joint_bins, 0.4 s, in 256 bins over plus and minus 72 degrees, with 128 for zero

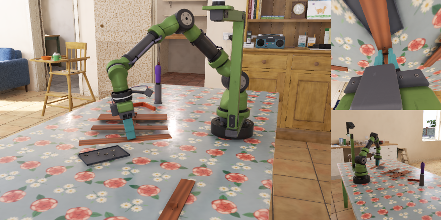R joints -29 41 26 89 -36 76 3, 292 331 67, -15 -9 -98, 56 -83 -1, 17. Camera -163 1224 426, 33 -90 -27, -94 -35 0

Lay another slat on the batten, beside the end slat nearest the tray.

147 120 124 142 133 121 118 0
